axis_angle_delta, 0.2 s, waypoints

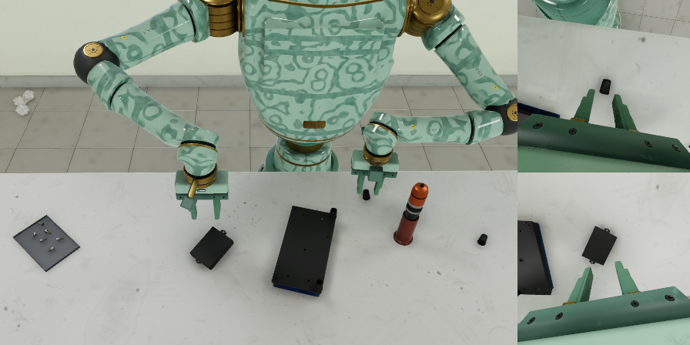R 430 -272 891, 0 0 -100, 0 -100 0, 41. L 279 141 803, -1 0 -100, 12 99 0, 33. Base. Camera 1143 -168 1772, -69 2 -72, 1 100 1

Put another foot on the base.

right rotation: 0.17 -0.08 0.98 0.4
left position: 0.5 0.0 -2.4; rotation: 0.76 -0.63 0.12 0.2
base: 0.0 0.0 0.0
